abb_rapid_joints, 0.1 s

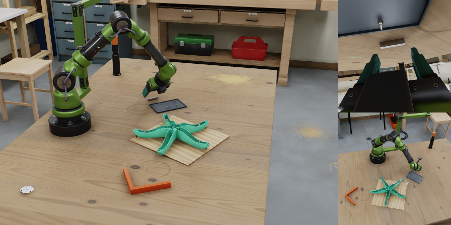R joints -23 43 14 102 26 64 31, 248 352 39, -49 49 -72, -70 -71 0, 70. Camera 788 -1380 809, -23 87 -44, 97 25 -1
MoveAbsJ [-23.2,42.5,14.5,102.3,25.8,63.6,30.8], vmax, fine, tool0;
g_MoveTo 69.9;

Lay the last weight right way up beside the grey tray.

MoveAbsJ [-29.6,38.4,10.7,103.3,22.5,59.4,39.2], vmax, fine, tool0;
